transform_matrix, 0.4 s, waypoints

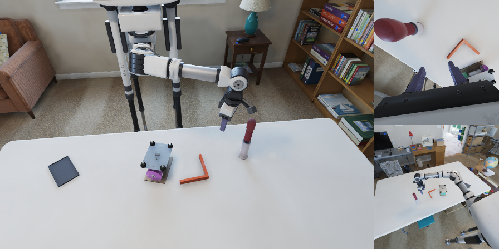R 700 343 227, -6 -8 -99, 83 -56 -1, 56. Base. Camera 1349 125 851, -72 6 -69, 9 100 -1
matrix: 0.556 0.829 -0.065 0.700 0.825 -0.560 -0.078 0.343 -0.101 -0.010 -0.995 0.227; gripper: 0.056
base: 0.000 0.000 0.000

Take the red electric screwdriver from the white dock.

matrix: 0.512 0.859 -0.008 0.703 0.859 -0.512 0.011 0.454 0.005 -0.013 -1.000 0.268
